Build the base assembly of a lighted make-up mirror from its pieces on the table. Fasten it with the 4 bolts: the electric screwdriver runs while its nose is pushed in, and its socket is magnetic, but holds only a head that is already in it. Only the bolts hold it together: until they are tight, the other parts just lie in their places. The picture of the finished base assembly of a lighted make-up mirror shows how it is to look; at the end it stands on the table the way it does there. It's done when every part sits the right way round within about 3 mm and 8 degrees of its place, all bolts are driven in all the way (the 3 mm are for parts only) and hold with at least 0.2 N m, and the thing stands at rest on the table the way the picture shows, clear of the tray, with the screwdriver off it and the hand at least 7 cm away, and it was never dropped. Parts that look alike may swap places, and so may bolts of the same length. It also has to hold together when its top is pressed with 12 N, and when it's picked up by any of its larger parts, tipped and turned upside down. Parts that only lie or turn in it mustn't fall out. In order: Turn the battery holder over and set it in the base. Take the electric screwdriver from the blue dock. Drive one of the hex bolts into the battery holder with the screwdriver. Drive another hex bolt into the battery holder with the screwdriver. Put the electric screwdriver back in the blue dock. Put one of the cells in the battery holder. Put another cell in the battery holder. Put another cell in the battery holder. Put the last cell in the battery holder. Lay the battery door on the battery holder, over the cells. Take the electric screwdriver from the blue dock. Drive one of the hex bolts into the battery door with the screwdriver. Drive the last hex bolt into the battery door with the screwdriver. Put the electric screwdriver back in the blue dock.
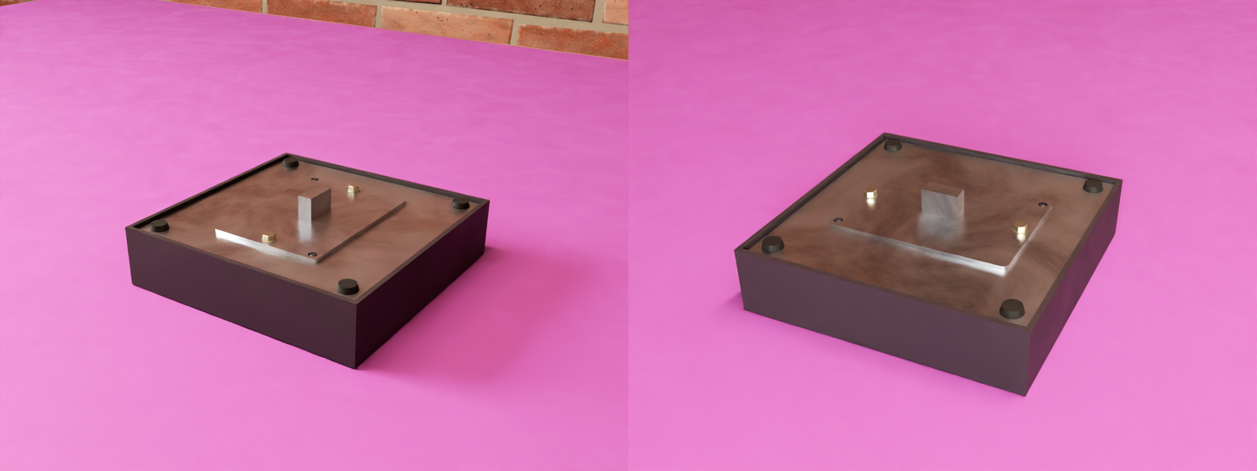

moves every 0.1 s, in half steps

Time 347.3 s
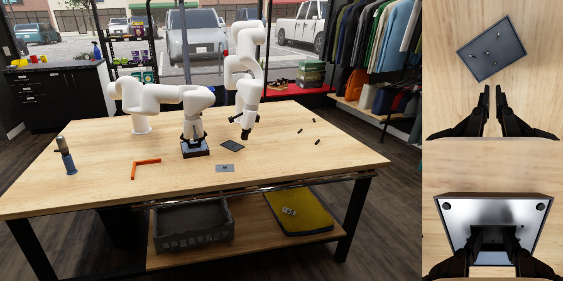C527 R473651530501600499402500478040e404574531 L541646544483598497483500599010e546517622

R500502500500500500487
hold
hold
hold
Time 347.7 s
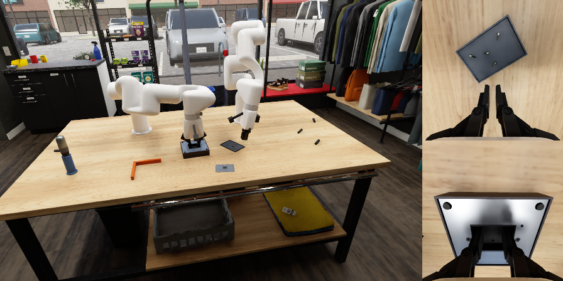C527 R473651530501600499402500478030e404574531 L540646544483598497483500599010e546517622

hold
R500500500
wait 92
R500496500
R500478500
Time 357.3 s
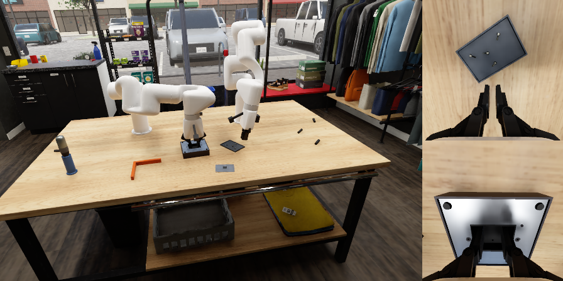C527 R473651530501600499402500478030e404574531 L541646544483598497483500599010e546517622

R500458500
R496442498
R490436497500500500511e489464509
R481424492e480442516
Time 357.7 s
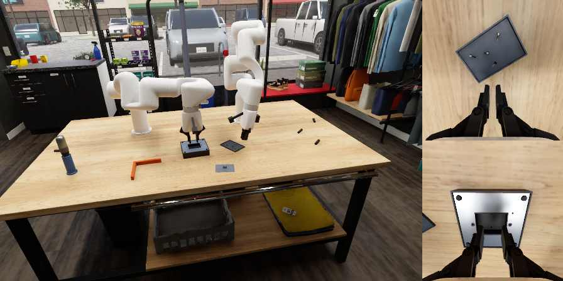C527 R472639530501600499402501478030e402568532 L540646544483598497483500599010e546517622

R469418489500500500524e472438517
R458410481e463436522
R454408483502500502524e463442524
R453408485e465442528
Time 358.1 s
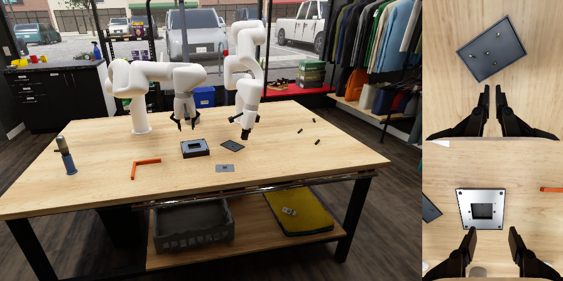C527 R464620527501600499402501478059e395554537 L541646544483598497483500599010e546517622

R459420487502500500511e471452527
R471436489
R477456491e488478515
R490480497
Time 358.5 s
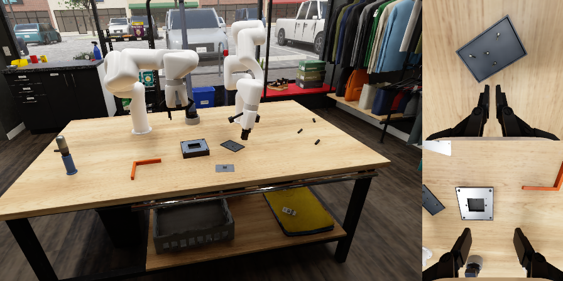C527 R457606524501600499402501478070e389546541 L541646544483598497483500599010e546517622

hold
R500502500
hold
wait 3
R500500498
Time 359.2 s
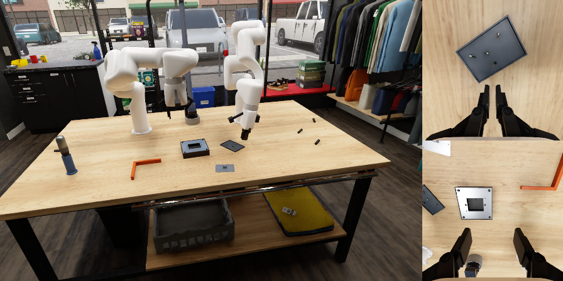C527 R457605524501600499402501478070e390546542 L540646544483598497483500599010e546517622

R503502492496504496500
R506504485495508491500
R511502477491510487500
R512502467490512483500
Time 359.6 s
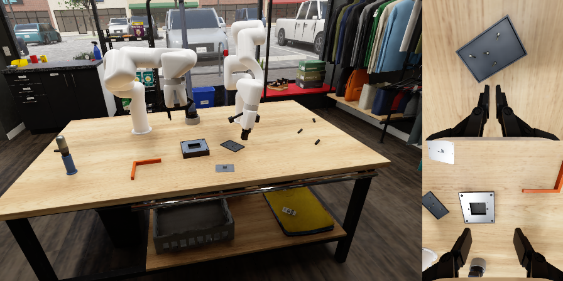C527 R458606521506600496402505483070e388545542 L541646544483598497483500599010e546517622

R515500459486516476500
R517500452485518472500
R522492446481518470500
R521488438480520466500
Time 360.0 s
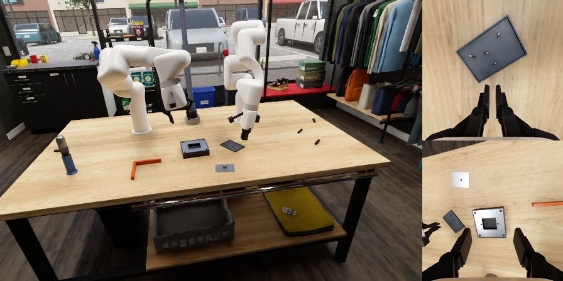C527 R462606511524596483403523494070e380543544 L541646544483598497483500599010e546517622

R521480434480520460500e451478527
R520472430480520458500
R522462432479518455500
R521454436479514453500
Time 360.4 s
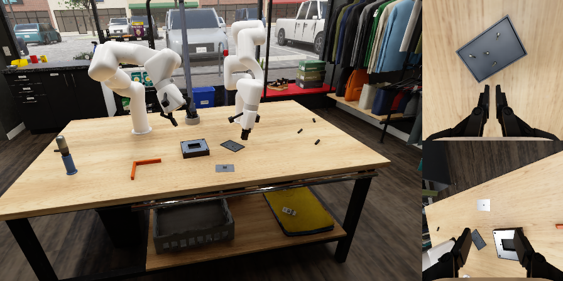C527 R467600496547581465414551502070e370539550 L541646544483598497483500599010e546517622

R517446439479508451500
R514440449481504450500
R516438468485498452500
R514440483487494452500
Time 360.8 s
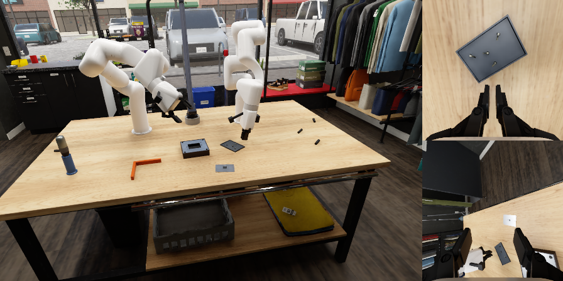C527 R471588486570555454437578497070e359536558 L541646544483598497483500599010e546517622

R508442499489488455500e466466575
R503448512492480461500e465480565
R474446497483478470500e468482569
R439448483466472484500e470486571
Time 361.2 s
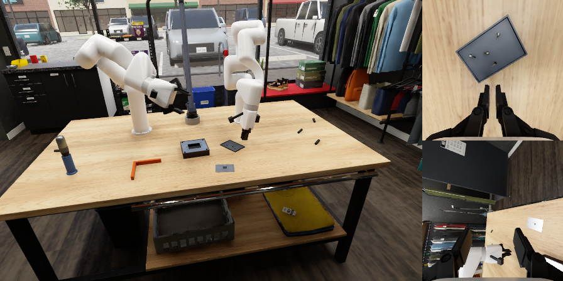C527 R471576486587529461462591483070e353530573 L540646544483598497483500599010e546517622

R386446453446474500500e469488577
R355462464440472518500e477490580
R362464495440470530500e493486584
R388454516445472540500e513480586
